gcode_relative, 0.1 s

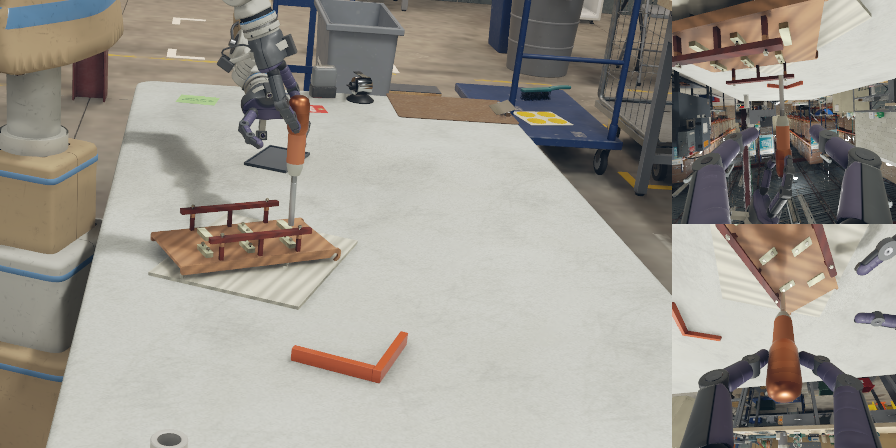R 550 -127 249, 43 8 -90, -14 99 2, 29, tips 0 -23 145, 0 22 145. L 491 -21 174, 51 -80 -31, 84 54 1, 59, tips 0 38 146, 0 -38 147. Base. Camera 1030 -1779 739, -22 91 -36, 96 27 9

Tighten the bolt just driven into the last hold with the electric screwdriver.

T1 G91 G1 X0.0 Y0.0 Z0.0 A0.0 B0.0 C0.0 S14.0
T2 G91 G1 X0.0 Y0.0 Z0.0 A0.0 B0.0 C0.0 S59.5
